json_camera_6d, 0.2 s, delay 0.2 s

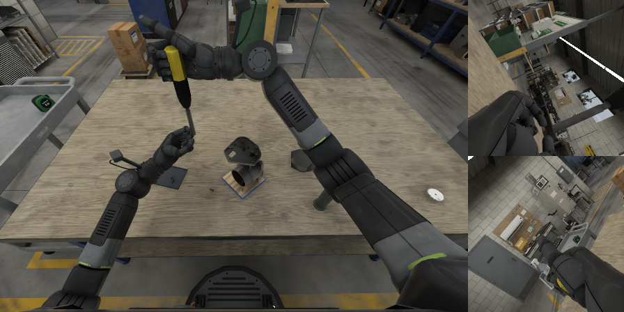R -172 -172 353, -82 46 -34, -57 -63 53, 0, tips 66 95 80, 22 47 75, 5 45 75, -12 45 76, -29 48 75. L -111 -56 554, 95 -25 -19, 7 76 -65, 6, tips 18 -32 106, 18 -63 108, 7 -43 74, -10 -41 64, -21 -39 59. Base. Head 0 50. Camera 1410, 0 -63 -78
{"right": {"position": [-0.172, -0.172, 0.353], "rotation": [-0.025, -0.628, -0.778, -0.569, -0.631, 0.528], "gripper": 0.000, "thumb": [0.066, 0.095, 0.080], "index": [0.022, 0.047, 0.075], "middle": [0.005, 0.045, 0.075], "ring": [-0.012, 0.045, 0.076], "little": [-0.029, 0.048, 0.075]}, "left": {"position": [-0.111, -0.056, 0.554], "rotation": [-0.309, -0.603, -0.736, 0.069, 0.758, -0.649], "gripper": 0.006, "thumb": [0.018, -0.032, 0.106], "index": [0.018, -0.063, 0.108], "middle": [0.007, -0.043, 0.074], "ring": [-0.010, -0.041, 0.064], "little": [-0.021, -0.039, 0.059]}, "base": [0.000, 0.000, 0.000], "head": [0.000, 0.871]}

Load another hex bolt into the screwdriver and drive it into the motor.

{"right": {"position": [-0.167, -0.172, 0.355], "rotation": [-0.031, -0.626, -0.779, -0.569, -0.630, 0.528], "gripper": 0.000, "thumb": [0.064, 0.096, 0.080], "index": [0.022, 0.047, 0.072], "middle": [0.005, 0.046, 0.071], "ring": [-0.012, 0.045, 0.073], "little": [-0.029, 0.047, 0.074]}, "left": {"position": [-0.143, -0.046, 0.570], "rotation": [-0.124, -0.622, -0.773, -0.013, 0.780, -0.626], "gripper": 0.007, "thumb": [0.018, -0.032, 0.106], "index": [0.018, -0.062, 0.108], "middle": [0.007, -0.044, 0.073], "ring": [-0.010, -0.041, 0.065], "little": [-0.021, -0.039, 0.059]}, "base": [0.000, 0.000, 0.000], "head": [-0.001, 0.871]}
